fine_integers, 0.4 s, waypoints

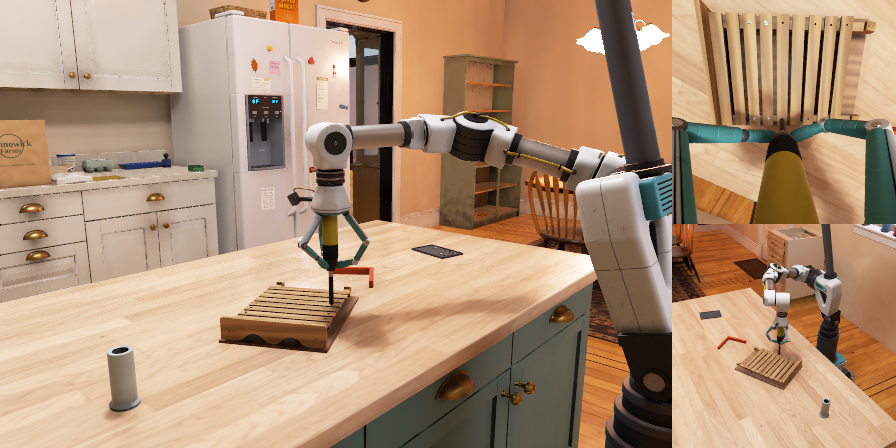R 591 242 109, 2 -2 -100, 1 -100 2, 20, tips 0 -17 166, 15 7 166, -14 7 165. Base. Camera -166 1018 446, 68 -71 -20, -72 -69 -1
59062,24195,10865,31211,152,335,1990,0,-1713,16579,1475,723,16562,-1380,705,16547,0,0,0

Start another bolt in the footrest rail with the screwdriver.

59097,24014,10744,31225,151,337,522,0,463,15091,-1020,-1088,14360,427,-379,15156,-4,-2,0
